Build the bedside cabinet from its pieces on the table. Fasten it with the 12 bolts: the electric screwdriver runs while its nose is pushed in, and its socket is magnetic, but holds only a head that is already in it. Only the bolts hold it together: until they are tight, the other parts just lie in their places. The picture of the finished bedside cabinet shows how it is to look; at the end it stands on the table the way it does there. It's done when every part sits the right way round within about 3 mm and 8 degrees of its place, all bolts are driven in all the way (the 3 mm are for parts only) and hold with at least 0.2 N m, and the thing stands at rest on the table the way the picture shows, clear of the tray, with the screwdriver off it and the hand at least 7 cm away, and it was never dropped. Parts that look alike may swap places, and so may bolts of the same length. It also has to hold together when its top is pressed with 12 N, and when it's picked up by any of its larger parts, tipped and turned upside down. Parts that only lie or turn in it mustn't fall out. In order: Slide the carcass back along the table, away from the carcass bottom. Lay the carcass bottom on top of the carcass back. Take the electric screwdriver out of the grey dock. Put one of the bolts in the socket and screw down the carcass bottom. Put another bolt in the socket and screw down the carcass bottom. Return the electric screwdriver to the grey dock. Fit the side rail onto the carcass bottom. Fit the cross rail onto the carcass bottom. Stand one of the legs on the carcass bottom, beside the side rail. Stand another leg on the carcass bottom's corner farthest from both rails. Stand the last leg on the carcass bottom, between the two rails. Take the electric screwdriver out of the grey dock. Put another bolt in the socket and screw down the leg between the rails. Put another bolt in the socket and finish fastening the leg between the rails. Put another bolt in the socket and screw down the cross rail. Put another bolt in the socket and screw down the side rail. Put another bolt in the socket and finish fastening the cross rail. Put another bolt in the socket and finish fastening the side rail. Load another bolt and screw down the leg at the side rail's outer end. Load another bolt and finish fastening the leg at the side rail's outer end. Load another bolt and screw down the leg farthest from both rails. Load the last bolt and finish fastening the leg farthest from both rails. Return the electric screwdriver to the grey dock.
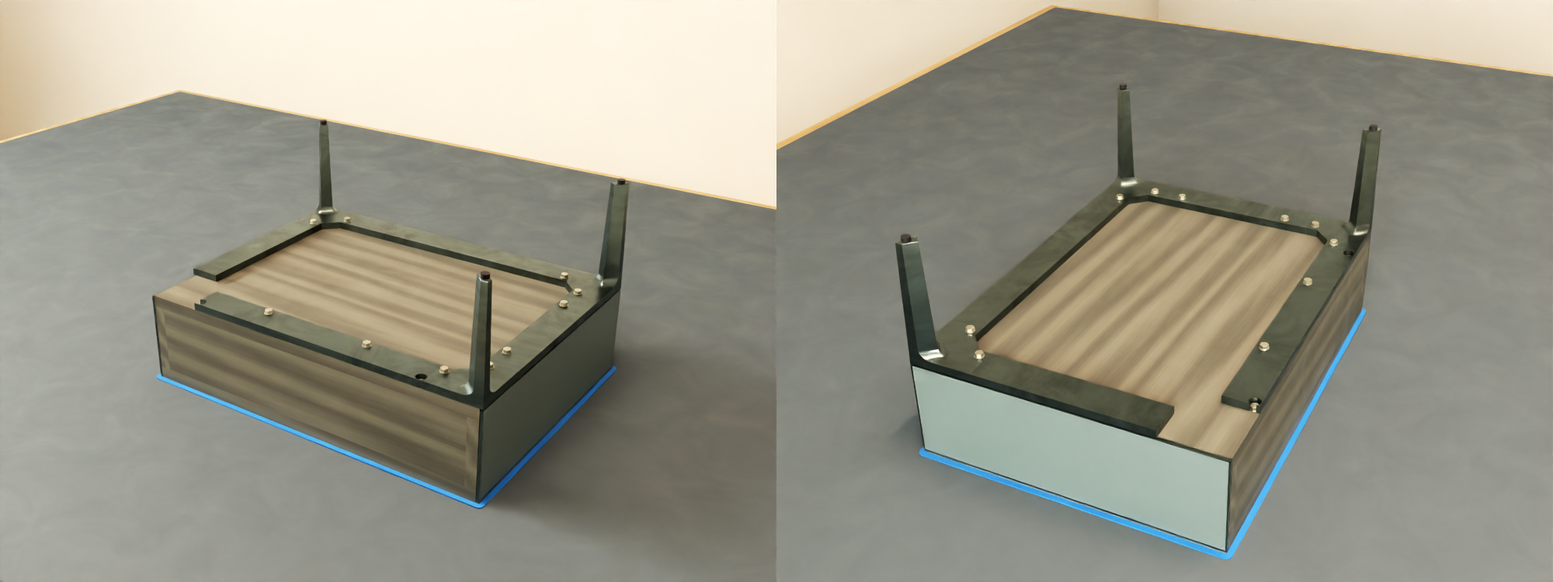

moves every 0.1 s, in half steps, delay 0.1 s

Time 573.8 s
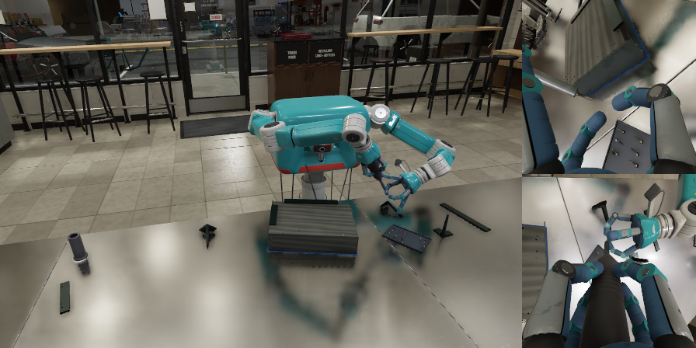C527 R594628515550579535568489428024t500482622i515500623m500520622r477500622e509604534 L615666528414549486486505599014t500514611i596500608m500486611r404500609e695652599

R491482495t498524485i482502490m491464473r538504472 L507506508
R486478493t498524485i482502490m491464473r538504472 L511506508500500496500
R475478492499500502500t498524485i482502490m491464473r538504472 L520506510502500488500t500499500m500501500
R454486489496502507500t498524485i482502490m491464473r538504472 L538500513505498469500
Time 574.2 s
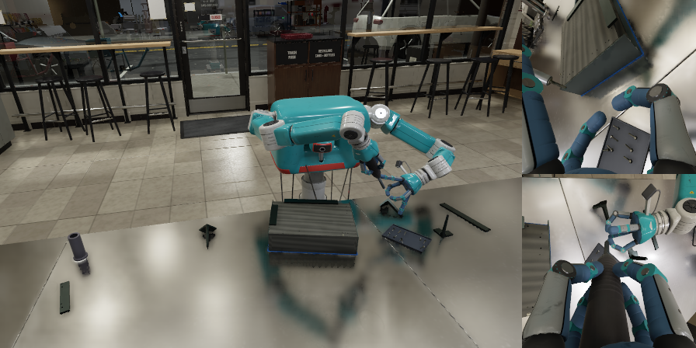C527 R590625513549580535568489428024t500482622i515500623m500520622r477500622e508602534 L618668530416553486487505599014t500514611i596500608m500486611r404500609e696651601

R430496486491504513500t498524485i482502490m491464473r538504472e447484497 L556494518510498451500
R413504482489506517500t498524485i482502490m491464473r538504472 L567490519511498440500t500498499i499500501m500504498r501500501
R406506478488506519500t498524485i482502490m491464473r538504472 L570488521511496436500t500496498i496500503m500505497r504500503
R404510477489506521500t498524485i482502490m491464473r538504472 L572486522512496434500t500495497i494500505m500507496r506500505
